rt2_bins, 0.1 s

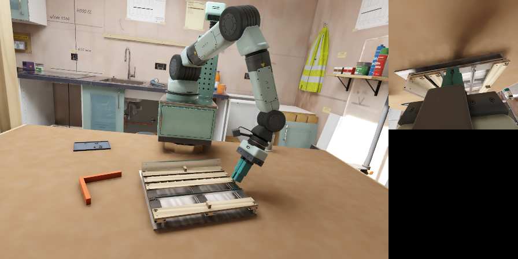R 377 178 810, 13 -39 -91, 96 29 1, 6. Camera 1062 -43 1160, -96 8 -27, 5 99 11

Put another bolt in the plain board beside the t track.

0 127 128 127 128 128 128 255
